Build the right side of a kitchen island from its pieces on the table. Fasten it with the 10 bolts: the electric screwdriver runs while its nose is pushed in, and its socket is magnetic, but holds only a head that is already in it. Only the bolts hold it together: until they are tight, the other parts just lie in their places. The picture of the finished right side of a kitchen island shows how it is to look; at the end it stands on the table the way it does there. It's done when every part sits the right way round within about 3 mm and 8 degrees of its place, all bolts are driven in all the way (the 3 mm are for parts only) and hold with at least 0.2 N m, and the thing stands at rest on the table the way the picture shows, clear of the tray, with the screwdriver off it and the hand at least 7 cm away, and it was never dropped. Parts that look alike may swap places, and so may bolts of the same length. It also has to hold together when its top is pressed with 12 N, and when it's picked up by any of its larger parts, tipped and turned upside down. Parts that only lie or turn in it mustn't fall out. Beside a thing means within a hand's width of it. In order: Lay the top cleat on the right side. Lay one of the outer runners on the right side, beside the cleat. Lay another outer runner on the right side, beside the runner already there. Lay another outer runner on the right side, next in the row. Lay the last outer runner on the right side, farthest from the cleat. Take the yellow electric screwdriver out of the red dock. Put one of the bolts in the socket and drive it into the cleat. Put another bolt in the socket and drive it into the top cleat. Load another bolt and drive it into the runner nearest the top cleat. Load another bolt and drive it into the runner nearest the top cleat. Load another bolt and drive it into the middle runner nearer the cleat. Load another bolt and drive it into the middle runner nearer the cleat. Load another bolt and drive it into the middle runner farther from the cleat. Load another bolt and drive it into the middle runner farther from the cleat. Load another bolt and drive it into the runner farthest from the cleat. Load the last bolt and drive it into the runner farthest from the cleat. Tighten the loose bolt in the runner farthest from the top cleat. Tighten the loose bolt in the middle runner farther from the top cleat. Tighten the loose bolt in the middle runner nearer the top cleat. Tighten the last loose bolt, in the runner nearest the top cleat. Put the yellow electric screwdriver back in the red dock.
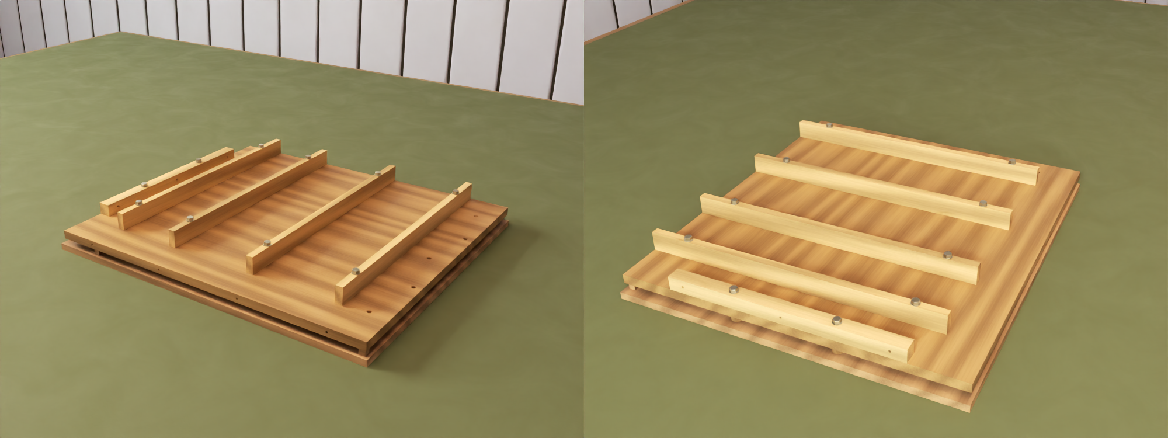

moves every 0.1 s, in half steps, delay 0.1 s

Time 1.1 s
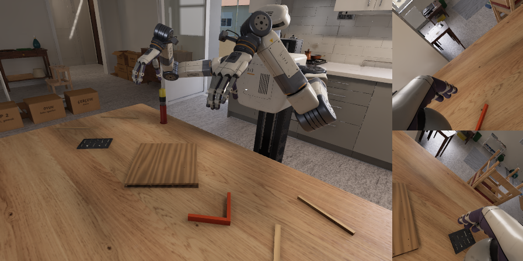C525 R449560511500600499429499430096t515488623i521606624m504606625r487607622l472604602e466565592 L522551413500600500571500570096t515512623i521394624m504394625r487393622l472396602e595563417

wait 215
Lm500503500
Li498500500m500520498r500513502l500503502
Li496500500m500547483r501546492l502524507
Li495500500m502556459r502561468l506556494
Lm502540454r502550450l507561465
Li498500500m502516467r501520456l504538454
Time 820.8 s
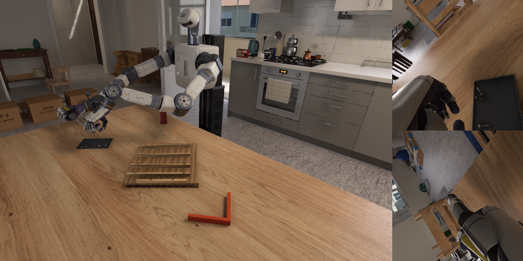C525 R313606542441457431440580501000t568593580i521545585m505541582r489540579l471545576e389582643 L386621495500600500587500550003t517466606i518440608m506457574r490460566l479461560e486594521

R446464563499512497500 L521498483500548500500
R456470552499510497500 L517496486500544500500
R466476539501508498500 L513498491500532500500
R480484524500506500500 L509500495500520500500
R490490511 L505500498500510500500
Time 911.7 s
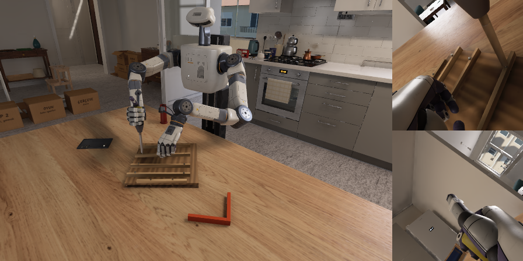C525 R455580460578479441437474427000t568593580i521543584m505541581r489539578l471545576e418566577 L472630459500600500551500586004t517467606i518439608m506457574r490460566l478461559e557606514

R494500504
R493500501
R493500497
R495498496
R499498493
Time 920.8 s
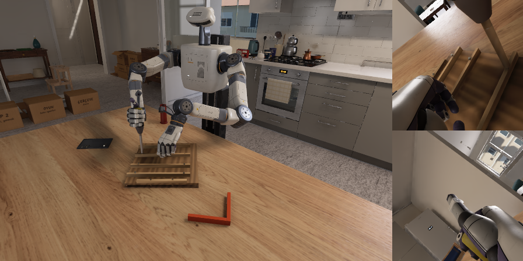C525 R455582459578481440437474427000t568593580i521543584m505541581r489539578l471545575e419567577 L472630459500600499551501586004t517467606i518439608m506457574r490460566l478461559e557606514

R488500503499500493500
R475500502499500484500
R458502500499500473500
R444504498501500465500
R435506498501500461500
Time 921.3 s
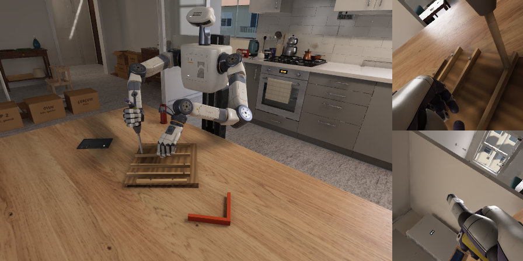C525 R447580460574470440434483427000t568593580i521543584m505541581r489539578l471545575e418568578 L472630459500600499551501586004t517467606i518439608m506457574r490460566l478461559e557606514

R433510498501500459500
R436514499501500461500
R445514501501500465500
R460514501499500473500
R474510499499500482500
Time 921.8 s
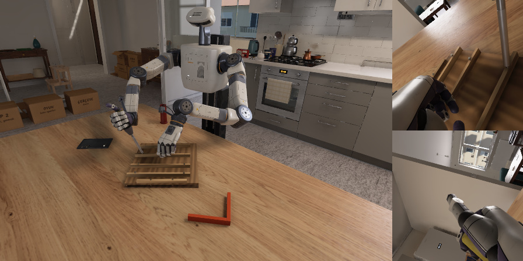C525 R433581460563450440432503427000t568594580i521543584m505541581r489539578l471545576e419573579 L471630459500600499551501586004t517467606i518439608m506457574r490460566l478461559e557606514

R487504499501500489500
R495498497
R498492499
R500490500
hold
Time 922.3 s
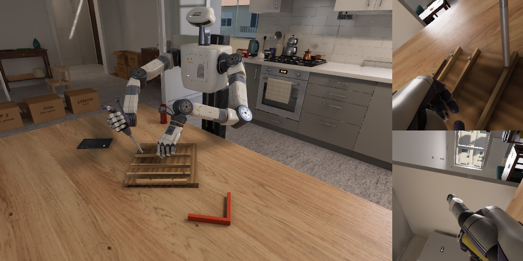C525 R431581459561448440433506426000t568594580i521543584m505541581r489539578l471545575e419574579 L471630459500600500551500586004t517467606i518439608m506457574r490460566l478461559e557606514

R500494500
hold
hold
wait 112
R499490502 L495498502500502500500
R495468502 L481492502500510500500
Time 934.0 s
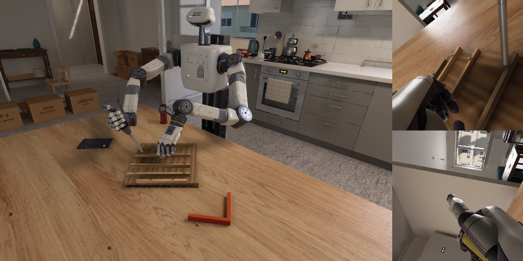C525 R431580459560447440432506427000t568594580i521543584m505541581r489539578l471545575e419573579 L471630459500600500551500586004t517467606i518439608m506457574r490460566l478461559e557606514

R479452508500504500500 L461486504500522500500
R448454518500508500500e457464522 L441482504500532500500
R419468528502512501500 L429480505500538500500
R401480533502516501500 L421478503500542500500
R397486536500516500500 L420476502500544500500
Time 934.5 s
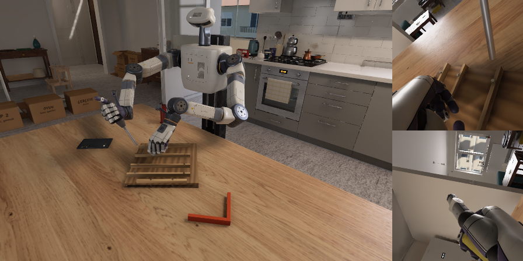C525 R420572463557447437428506431000t568594580i521543584m505541581r489539578l471545575e409567585 L460627460500600500569500573004t517467606i518439608m506457574r490460566l478461559e547602511

R400492535500516500500 L418476502499546502500
R401494533500516500500 L421478503499544502500
R403494532500516500500e474492528 L427478501499540502500
R411494530500516500500 L437480502500534500500
R430492523500512500500 L454484503499526502500
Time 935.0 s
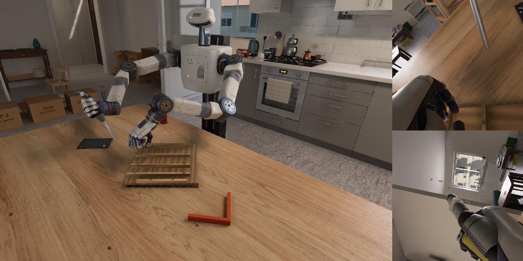C525 R395571471547447430419506441000t568594580i521543584m505541581r489539578l471545575e402566592 L441622460500600500590500544004t517467606i518439608m506457574r490460566l478461559e530591509

R456496515502508501500 L471490504499518502500
R477496507
hold
L500498500500500500500
hold
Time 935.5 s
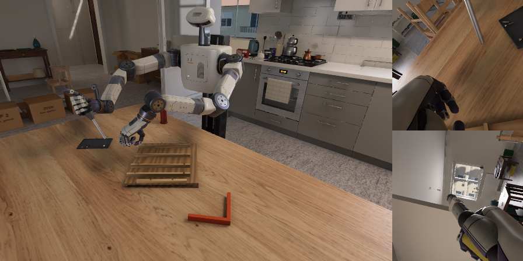C525 R387570473544448427417506445000t568594580i521543584m505541581r489539578l471545575e400566594 L436620461499600500594501534004t517467606i518439608m506457574r490460566l478461559e527589510

hold
hold
B500499499
B499492490
B497479474
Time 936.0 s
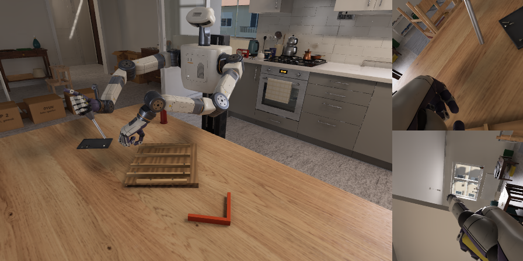C525 R386570474544448427416506446000t568594580i521543584m505541581r489539578l471545575e399566595 L434620461499600500594501533004t517467606i518439608m506457574r490460566l478461559e525589510

B494466457
B494459448
B496461450
B498472465
B500488484
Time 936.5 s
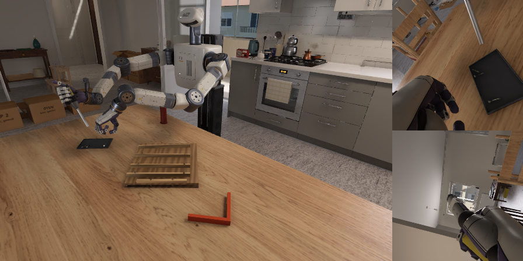C525 R348570512531447421409506460000t568594580i521543584m505541581r489539578l471545575e383566628 L395620492500600499598500518004t517467606i518439608m506457574r490460566l478461559e493589524

hold
hold
hold
L497498505
hold
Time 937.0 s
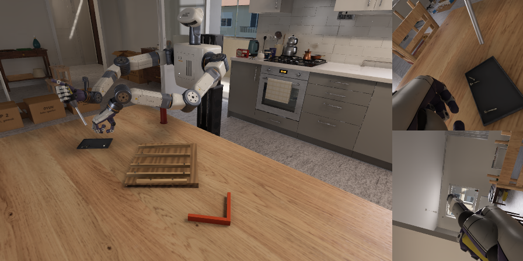C525 R349570511531447421409506460000t568594580i521543584m505541581r489539578l471545575e383566628 L395620491500600500598500518004t517467606i518439608m506457574r490460566l478461559e493589524

hold
hold
hold
hold
hold
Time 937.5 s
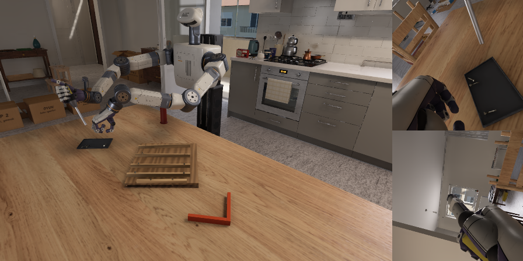C525 R349570512531447421409506460000t568594580i521543584m505541581r489539578l471545575e383566628 L395620491500600500598500518004t517467606i518439608m506457574r490460566l478461559e493589524

hold
hold
R499500502
R498502504
hold
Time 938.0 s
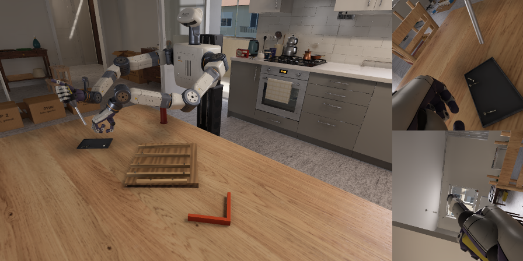C525 R349570512531447421409506460000t568594580i521543584m505541581r489539578l471545575e383566629 L395620491500600500598500518004t517467606i518439608m506457574r490460566l478461559e493589524

hold
hold
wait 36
L498508504500504500500t500499500i500501500
L493522510500510500500t501496499i501504499m500500498r500500498l500500499
L485544517500518500500t501494498i501506498m500500497r500500497l501500497
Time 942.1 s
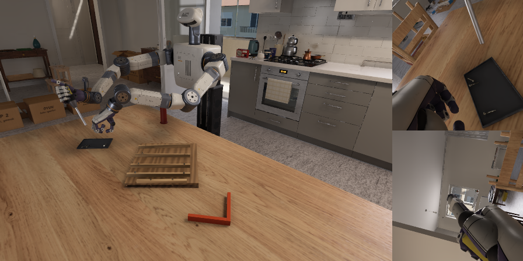C525 R349571512531447421409506460000t568594580i521543584m505541581r489539578l471545575e383566629 L395622492500600500599500515003t517466606i518440607m506457574r490459566l478461559e492589525

L480560524500524500500t500500501i500500501m500500501r500500501l500500501
L479568526500526500500i499498501r500500502
R500498500500500500500 L482570525500524500500l500500502
L487560518500518500500t500501500
L492546512
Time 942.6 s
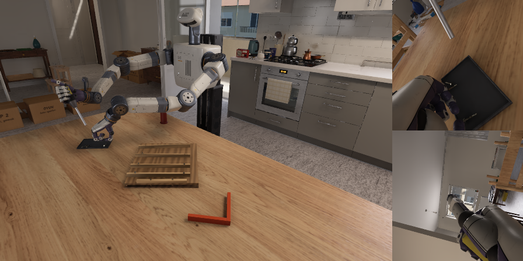C525 R349571512531447421409506460000t568594580i521543584m505541581r489539578l471545575e383566628 L390637497500600500600500496002t518466607i518440608m507457575r490459566l479461560e487591530

L497528503
hold
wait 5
L502502501t500501501
hold
L502504501
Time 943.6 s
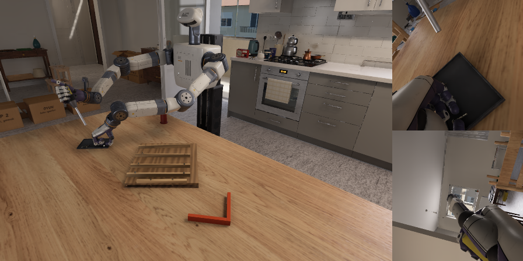C525 R349571512531447421409506460000t568594580i521543584m505541581r489539578l471545575e383566628 L390641498500600500600500495002t518465606i518440608m507457575r490459566l479461560e486592531

L500504500
L496504500
L493504501t500502501
L491504500
L491502500
L490502502
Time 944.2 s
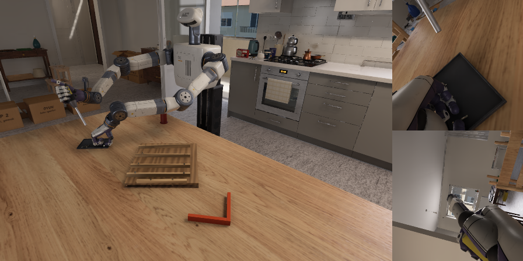C525 R349571512531447421409506460000t568594580i521543584m505541581r489539578l471545575e383566628 L388641497500600500600500495003t518466606i518440608m507457575r490459566l479461560e484590532

L490502502
L488502501
L489502499
hold
Lt500499500
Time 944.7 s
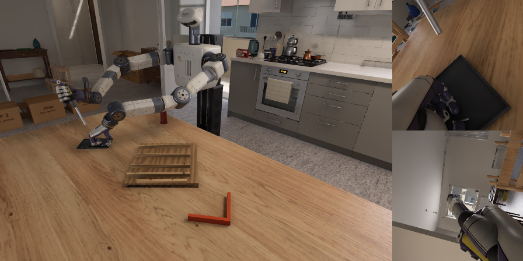C525 R349570512531447421409506460000t568594580i521543584m505541581r489539578l471545575e383566628 L386641498500600500600500495003t517467607i518441607m507457575r490459566l479461560e481587533

Lt500497498i500502499m500500499r500500499l500500499
Lt501494497i501504498m500500497r500500497l500500497
Lt501494497i501506498l501500497
L502502501m500500497r500500497
Lt500497499m500500497r500500497l501499498
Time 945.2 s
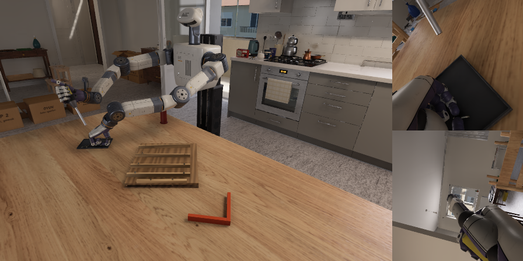C525 R349571512531447421409506460000t568594580i521543584m505541581r489539578l471545575e383566628 L386641498500600500600500495000t518461604i519445606m507457572r490460563l479461557e481588533

L500502500t500498500i500502500m500500497l500500498
Lt500498500m500500497r500500497l500500498
L500504500m500500497r500500497l500500498
Lt500499500i500500501m500500497l500499498
Lt500500501r499499498
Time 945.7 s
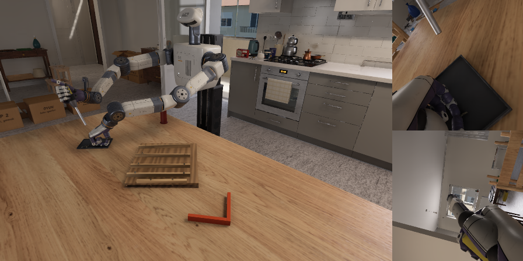C525 R349570512531447421409506460000t568594580i521543584m505541581r489539578l471545575e383566628 L386641498500600500600500495000t518460604i519447606m507457567r490460559l479460554e480588533

Lt500501501i500499501m500499499r499498500
L500504500t500500501m500499501r500499501l500500501
Lt500497499i500502499
L502502501t500496498m500500499r500499499l500499499
Lt500495498i500503499m500500498r500499498
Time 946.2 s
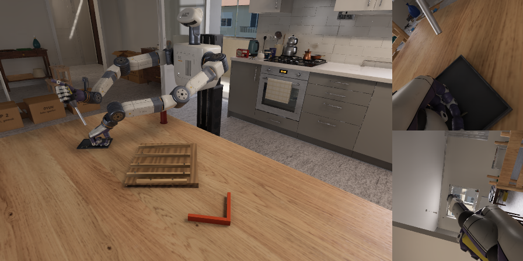C525 R349570512531447421409506460000t568594580i521543584m505541581r489539578l471545575e383566628 L386641498500600500600500495000t518460605i519447606m507456567r490458559l479460554e481588533

Lm500500497r500499497l500499498
Li501504499m500499498
Ll500500499
Lm500499499
L500504500t500497499i500503499e485514524
